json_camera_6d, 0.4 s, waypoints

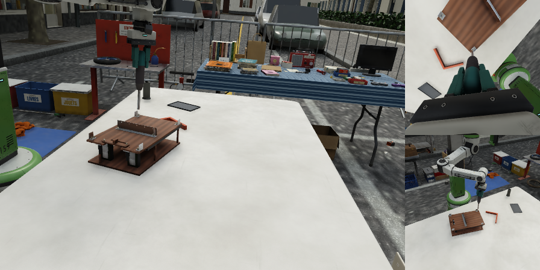R -233 -266 1255, -10 94 33, -81 11 -57, 32. Base. Camera 1266, 7 -93 -36
{"arm": {"position": [-0.233, -0.266, 1.255], "rotation": [0.573, 0.326, -0.752, -0.813, 0.111, -0.571], "gripper": 0.032}, "base": [0.000, 0.000, 0.000]}

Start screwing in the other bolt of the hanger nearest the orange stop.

{"arm": {"position": [-0.221, -0.257, 1.270], "rotation": [0.577, 0.287, -0.765, -0.802, 0.023, -0.597], "gripper": 0.000}, "base": [0.000, 0.000, 0.000]}
